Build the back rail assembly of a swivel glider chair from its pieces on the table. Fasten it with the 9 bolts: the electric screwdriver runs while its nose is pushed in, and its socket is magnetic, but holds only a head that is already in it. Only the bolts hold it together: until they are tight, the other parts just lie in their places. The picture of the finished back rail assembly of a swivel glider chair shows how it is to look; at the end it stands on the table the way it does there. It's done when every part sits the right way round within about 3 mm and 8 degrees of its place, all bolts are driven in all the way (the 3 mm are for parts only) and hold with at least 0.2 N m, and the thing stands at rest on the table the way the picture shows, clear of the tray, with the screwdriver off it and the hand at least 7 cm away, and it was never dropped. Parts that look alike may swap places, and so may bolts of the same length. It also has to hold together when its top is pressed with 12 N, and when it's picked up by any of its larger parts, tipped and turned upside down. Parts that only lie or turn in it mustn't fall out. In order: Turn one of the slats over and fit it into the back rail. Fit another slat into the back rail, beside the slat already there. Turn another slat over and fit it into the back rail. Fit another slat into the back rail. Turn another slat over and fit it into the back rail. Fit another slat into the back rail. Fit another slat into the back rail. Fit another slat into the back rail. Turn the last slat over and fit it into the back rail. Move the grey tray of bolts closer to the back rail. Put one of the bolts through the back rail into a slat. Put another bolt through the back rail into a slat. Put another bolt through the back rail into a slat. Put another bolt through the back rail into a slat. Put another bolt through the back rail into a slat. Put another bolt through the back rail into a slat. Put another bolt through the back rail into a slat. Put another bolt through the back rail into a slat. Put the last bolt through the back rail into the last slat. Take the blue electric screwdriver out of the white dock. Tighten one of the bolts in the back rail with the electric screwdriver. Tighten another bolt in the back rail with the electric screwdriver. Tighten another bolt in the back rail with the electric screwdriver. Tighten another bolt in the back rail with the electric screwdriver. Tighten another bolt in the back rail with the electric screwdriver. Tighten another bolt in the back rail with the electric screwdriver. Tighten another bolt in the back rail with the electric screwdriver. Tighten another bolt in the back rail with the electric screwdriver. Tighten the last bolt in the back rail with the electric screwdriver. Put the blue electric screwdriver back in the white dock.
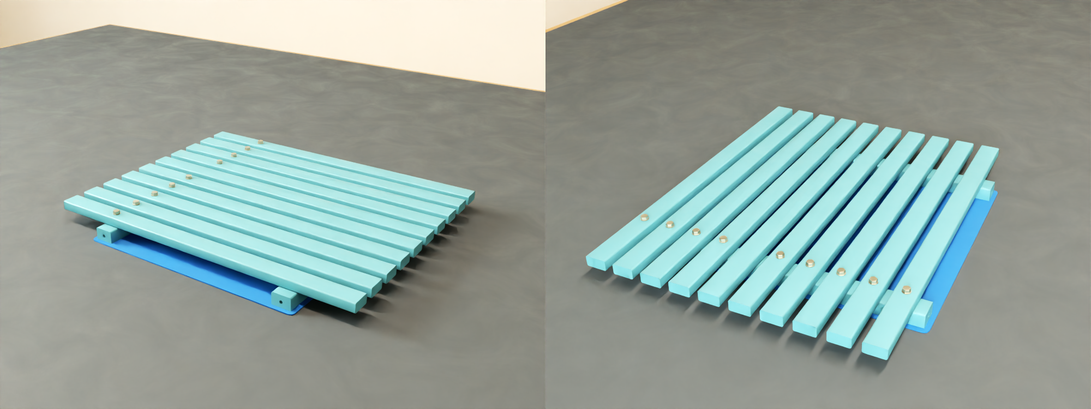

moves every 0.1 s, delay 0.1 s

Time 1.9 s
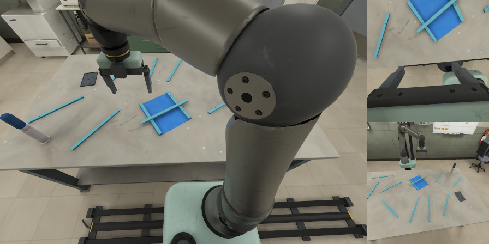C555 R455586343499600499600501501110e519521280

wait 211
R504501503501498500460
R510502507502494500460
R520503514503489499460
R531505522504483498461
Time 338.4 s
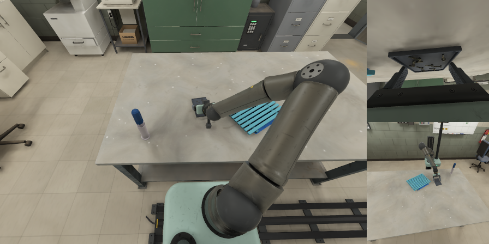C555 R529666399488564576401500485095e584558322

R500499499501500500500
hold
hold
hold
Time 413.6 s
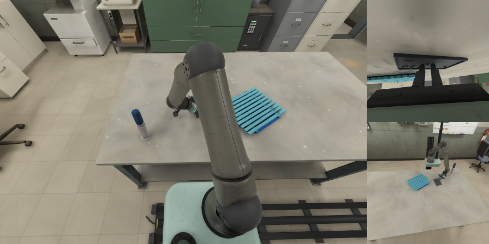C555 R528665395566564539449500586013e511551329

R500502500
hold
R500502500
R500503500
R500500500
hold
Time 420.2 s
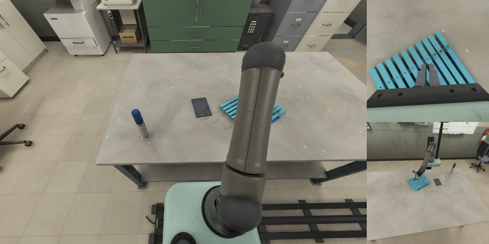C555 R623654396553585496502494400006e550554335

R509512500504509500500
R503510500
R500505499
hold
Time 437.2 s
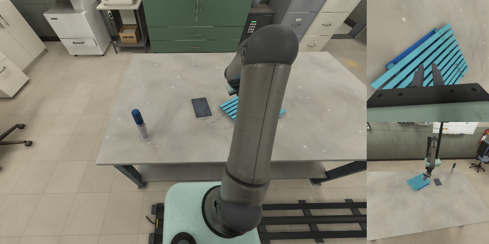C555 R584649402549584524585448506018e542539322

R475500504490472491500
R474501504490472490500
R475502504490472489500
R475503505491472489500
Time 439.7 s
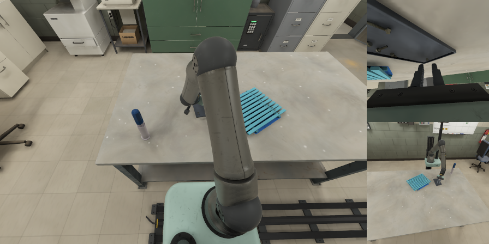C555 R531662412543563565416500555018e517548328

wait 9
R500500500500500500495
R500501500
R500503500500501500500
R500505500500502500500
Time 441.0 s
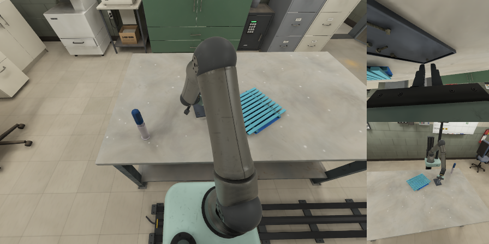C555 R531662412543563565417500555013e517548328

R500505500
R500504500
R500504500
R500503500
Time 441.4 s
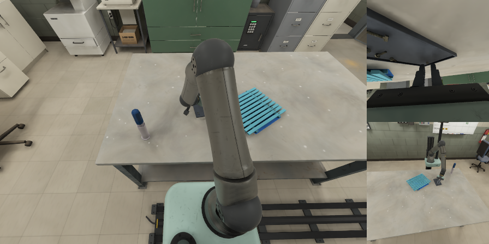C555 R531664412544563564417500556013e516549329

R500502500
R500502500
R500502500
R501502500
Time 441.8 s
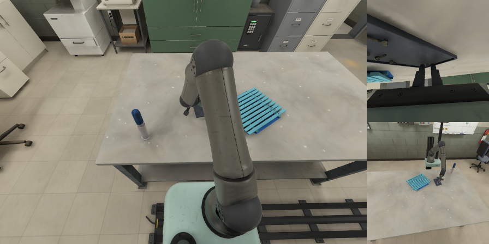C555 R531665412544563564417500556013e516550330

R501502500
R500503500
hold
R500500500
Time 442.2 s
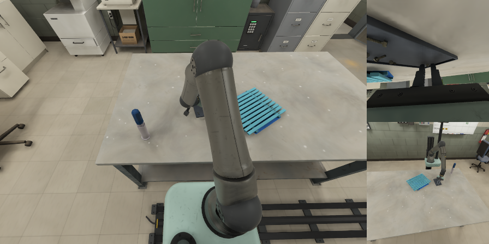C555 R531666412544563564417500556013e516550330

hold
hold
hold
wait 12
R500500500500500500487
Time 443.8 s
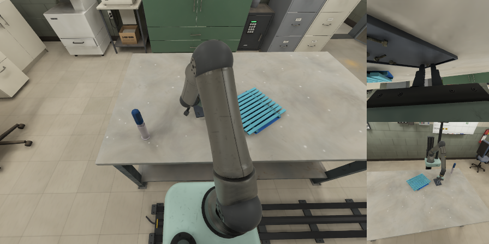C555 R531666412544563564417500556013e516550330

hold
hold
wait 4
R500497500
R500492499
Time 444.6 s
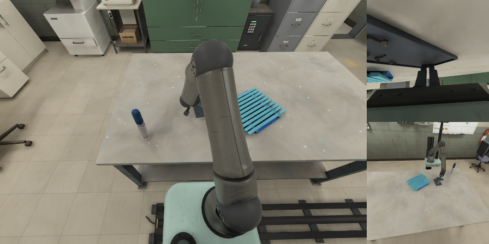C555 R531665412544563564417500556006e516550330

R506486499500502504500
R515481498500504510500
R528480498500507517500
R538483497500510522500
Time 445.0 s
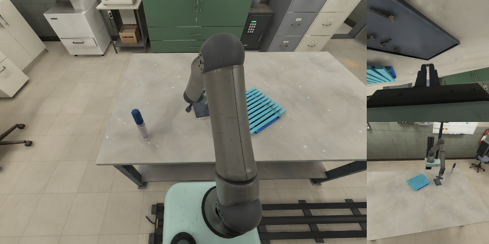C555 R536659411540567562420491560006e520545326

R544486497499512525500
R545488497498512526500
R539491498498511522500e534492490
R531493500499509517500
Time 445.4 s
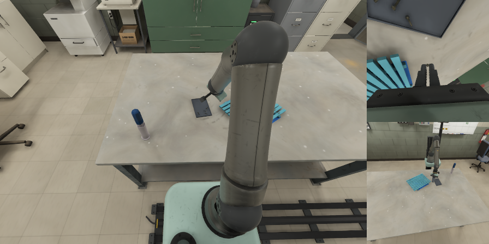C555 R554653410523580556440466573006e535537319

R527495499498508514500
R526495499498508513500e558503489
R528496498497508515500e558507487
R530496498497509516500
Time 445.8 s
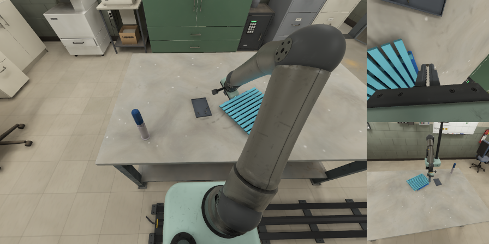C555 R566651409512585552459457580006e557537315

R534497497496510517500e556515485
R539498498494512519500
R546499499493514522500e560530485
R551501497492516524500
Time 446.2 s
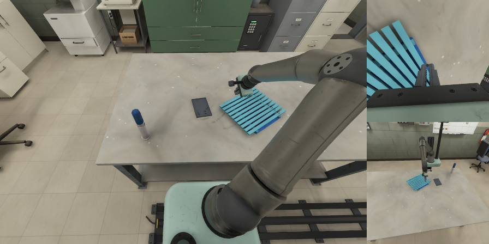C555 R582650408497590544486456588006e581544308

R549502495490516524500
R549504495489516522500
R549506496488516521500
R548508497487515521500
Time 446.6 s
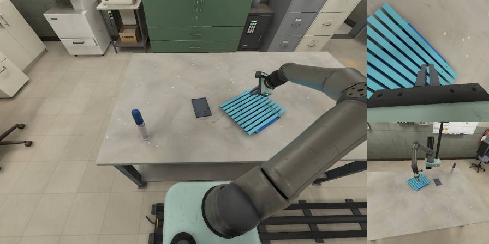C555 R606651406471590533526474593006e605564305

R545512497487514520500
R535516498489512515500
R525517498491509511500
R513513499495505506500
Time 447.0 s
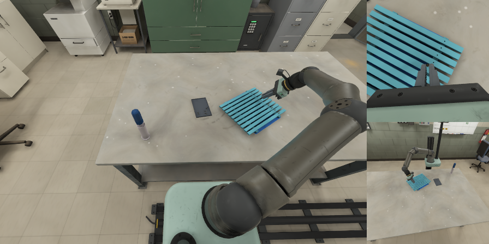C555 R621656404456586526545496589006e610579309

R505510499
R501504500
hold
hold
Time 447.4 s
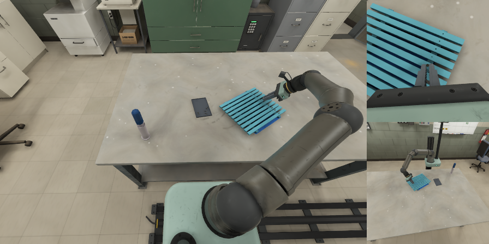C555 R623659404454585525547500588006e611585312

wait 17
R500501500
R499503500499500500500
R498504500
R499504500
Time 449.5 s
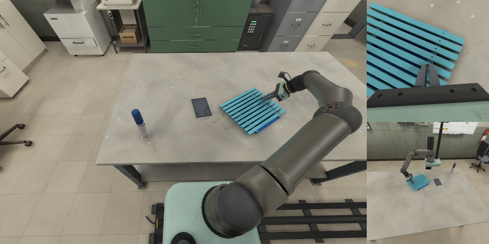C555 R623660404454585524547501588006e611585312

R500503500
R500502501
R500500502
R499500501
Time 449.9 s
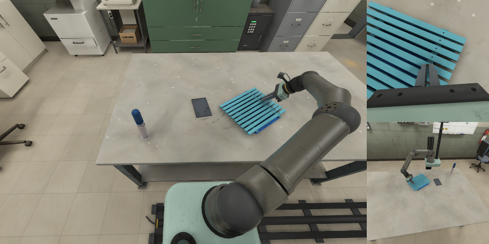C555 R623661404454585524547501588006e611586313

R498500500
R500500500
R501501501
R500502500
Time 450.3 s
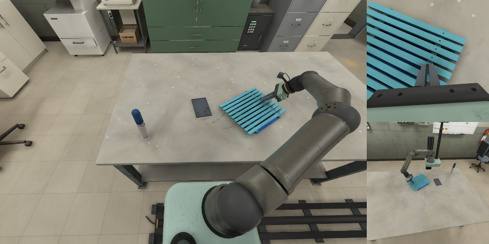C555 R623661404454585524547501588006e611586313

R500502499
hold
hold
hold
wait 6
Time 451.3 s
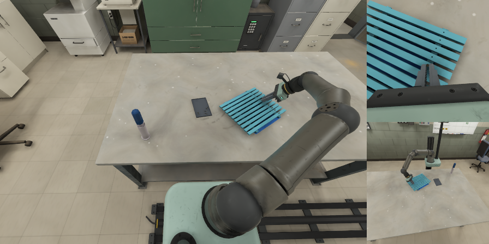C555 R623662404454585524547501588006e611586313

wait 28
R500500500500500500516
hold
hold
hold
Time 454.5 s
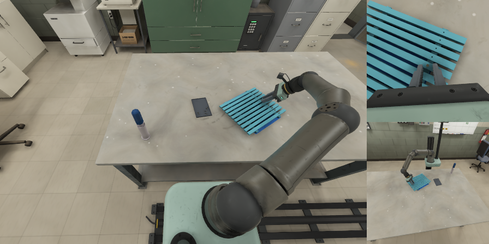C555 R623662404454585524547501588022e611586313

R500499500
R501495499
R500489498501499499496
R494484497503497496500
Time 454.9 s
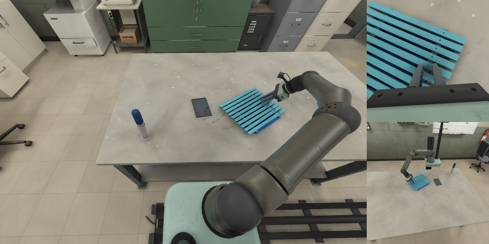C555 R623660404454585524547500588022e611586313

R485482496506494492500
R472484495510490486500
R462487495512487482500
R457489495513485480500
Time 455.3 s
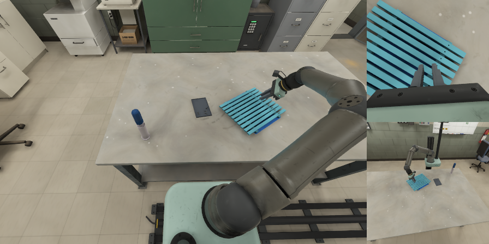C555 R614654402465589529535483592018e609572306

R456491495512485479500
R456493494511484478500
R455496495510484478500
R456498495508485477500
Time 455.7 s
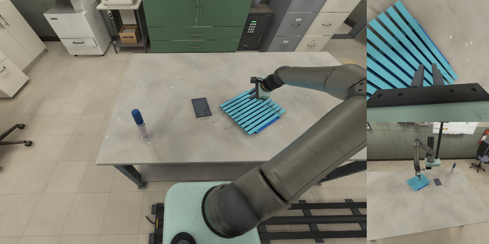C555 R595650401487591540503460592018e598552300

R458499495507486478500
R466499495505488482500
R474500496503491486500e454482509
R475500497503492487500
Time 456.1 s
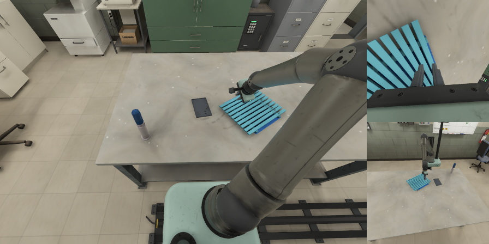C555 R579649399505588547473456585018e575537304

R478501497503493488500
R482501498502495491500
R486502499501496492500
R486502499500496492500
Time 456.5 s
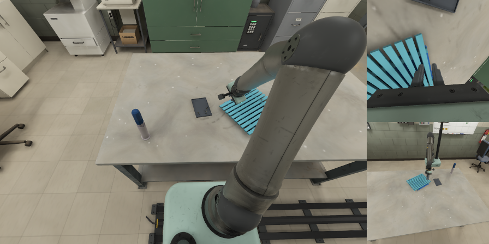C555 R570650398514585551458458580018e555532308

R485501498501496492500
R487502498501496492500
R485502499501495492500
R484504498501495491500
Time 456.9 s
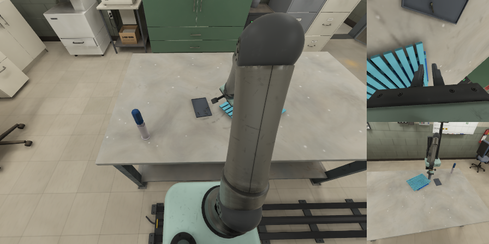C555 R564651397520582553448463577018e534532311

R482504498501495489500
R482503499501495488500
R483503499501495489500e448518499
R478507498500494487500
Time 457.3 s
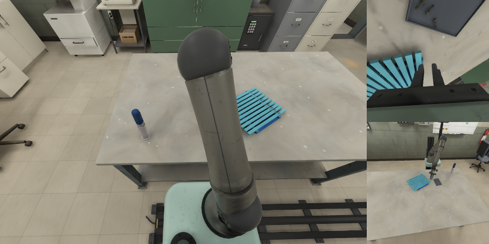C555 R556652397528577556436471572018e509538313

R469511497500492481500e424540490
R462513497500490478500
R467515495500491480500
R477517495500494484500
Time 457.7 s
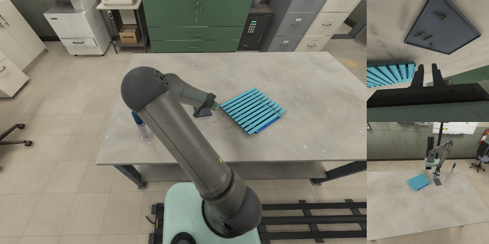C555 R543657396541568561422491562018e479553309

R487514498500497491500
R495510500500499497500
R500505500
hold
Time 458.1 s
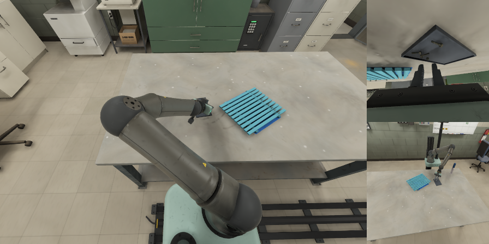C555 R538662395546563562419500559018e463569304

hold
hold
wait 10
R500500500500500500495
R500502500
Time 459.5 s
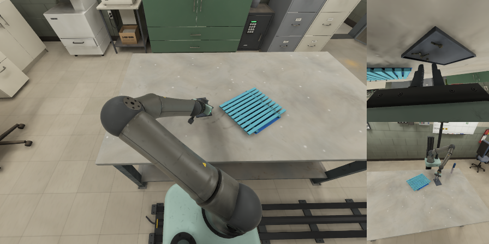C555 R538662395546563562419500559016e463569304

R499504500
R499505500
R499505500
R499505500
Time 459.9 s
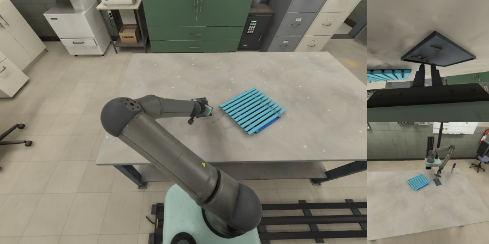C555 R538664395546563562419500559013e462570305

R500504500
R500503500
R500502500
R500502500
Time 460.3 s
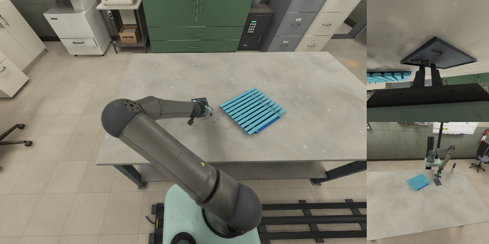C555 R537665395546563562419500559013e462572305

R501502500
R501502500
R500503500
R500500500
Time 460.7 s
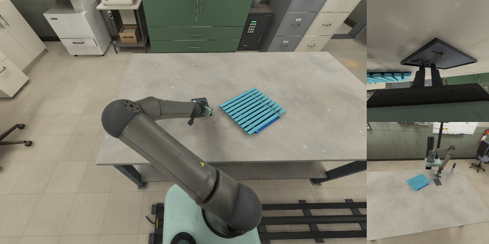C555 R538666395546563563419500559013e461573305

hold
hold
hold
hold
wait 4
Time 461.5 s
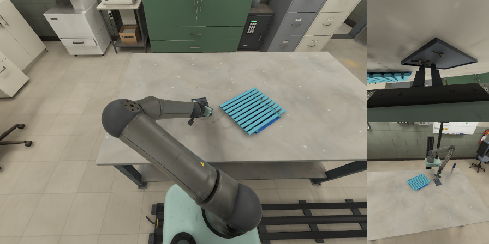C555 R538666395546563562419500559013e462573305

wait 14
R500500500500500500487
hold
hold
hold
hold
hold
R500498499
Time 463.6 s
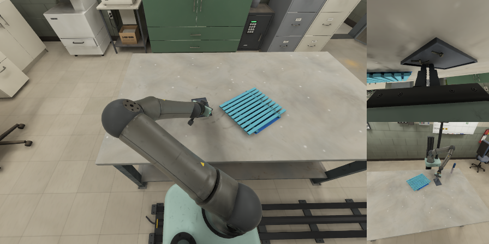C555 R538666395546563562419500559006e462573305

R499495499
R501490500501502501500
R505485502502505505500
R510484503504510509500
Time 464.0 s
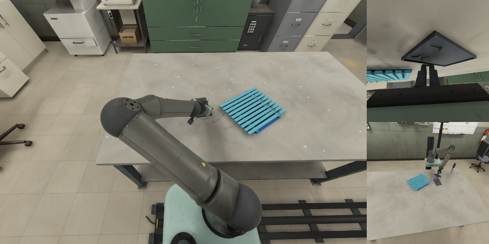C555 R538662394546563562421498561006e462570304

R516487503507516514500
R519489504509520517500
R523490504510522518500
R523492505510523518500
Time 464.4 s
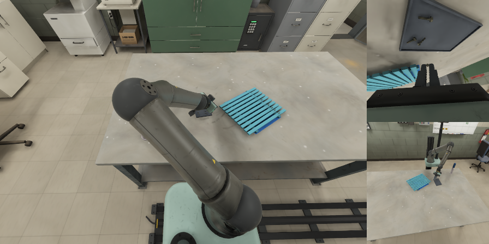C555 R545657396547567558442475577006e473559308

R522494505510524518500
R523494505510524517500
R523493505510523516500
R522493506510524516500
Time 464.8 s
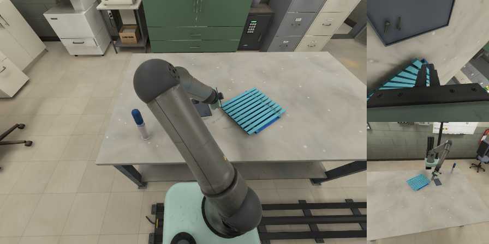C555 R555654397549571551482451585006e485552314

R522495505510525516500
R522496505511525515500
R524496505511525514500
R523497505511525514500
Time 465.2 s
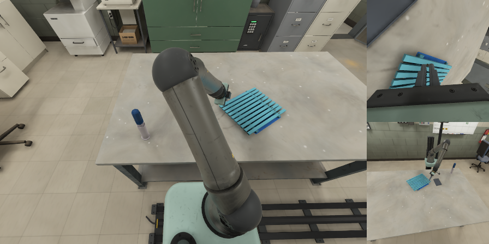C555 R565652400550575544526439575006e495548318

R523498505511525514500
R523498504511525513500
R524498504511525512500
R524498505511526512500
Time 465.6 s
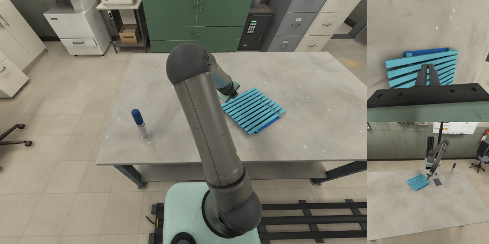C555 R575651402550578538563437546006e502548322

R524499505511526512500
R523499505511526511500
R523499505511527510500e502515514
R523500506511527510500
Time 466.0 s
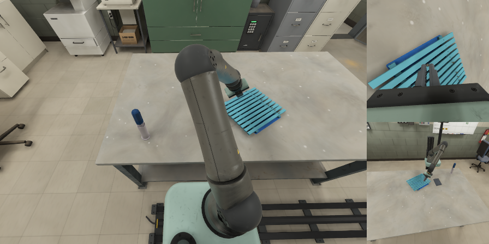C555 R585651404550581531584446506006e506551328

R523501506512527509500
R524501505512527508500
R523502505512527508500
R524502504512527508500
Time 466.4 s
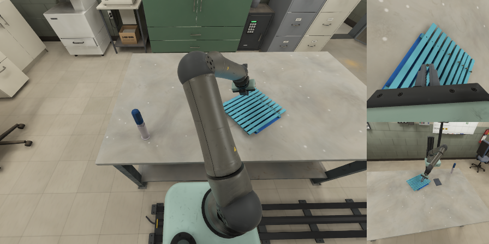C555 R595651407551583525583461461006e508559334

R524502505512527507500e505523517
R524503505512527506500
R523505506512527506500
R523505505512527506500
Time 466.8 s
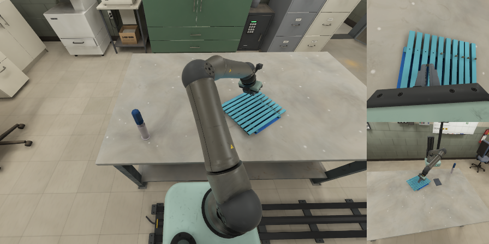C555 R605653409551584519562479424006e511569342

R522507504512527505500
R520509503511525504500
R516511503508519503500
R511511503505512501500
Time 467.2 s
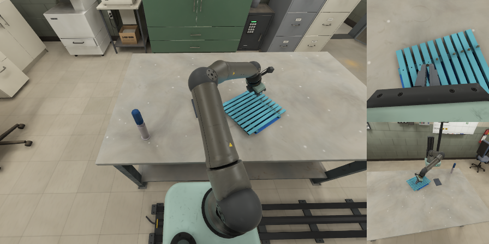C555 R615656411551585513529497404006e516579348

R505509501503505500500
R502507500501501500500
hold
hold
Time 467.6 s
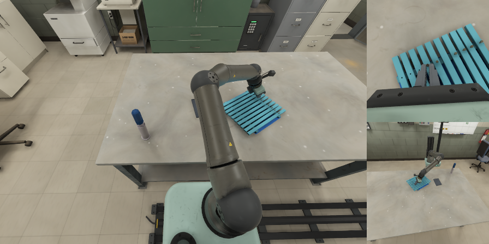C555 R617660412551585512522501402006e518584350

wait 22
R500501500
R500503500499500501500
R500503500
R500503500
